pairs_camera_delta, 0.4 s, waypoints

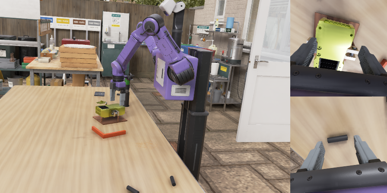R -201 -50 2170, -7 96 25, -99 -10 10, 66. L -166 27 1610, -8 96 25, 61 25 -75, 94. Base. Camera 1320, 7 -96 -25

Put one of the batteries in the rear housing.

R: position x=+2 y=+22 z=+5 rotation rx=-0.2 ry=-0.3 rz=+0.0 grip=-5 | L: position x=-11 y=+12 z=-103 rotation rx=+1.2 ry=-15.1 rz=-4.4 grip=-8 | base forward=+0 left=+0 turn_left=+0.0
